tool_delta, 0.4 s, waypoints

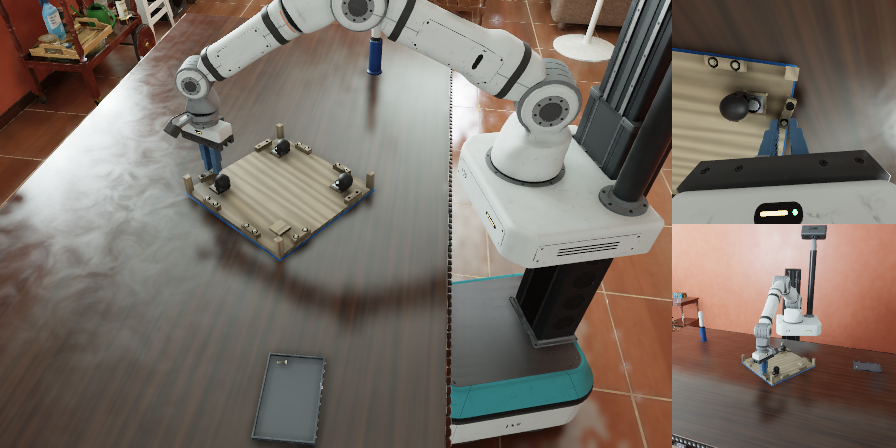R -284 738 987, 0 100 0, -87 0 50, 14. Base. Camera 776, 0 68 73, 100 0 0

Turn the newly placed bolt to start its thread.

R500500500500500500491 B500500500
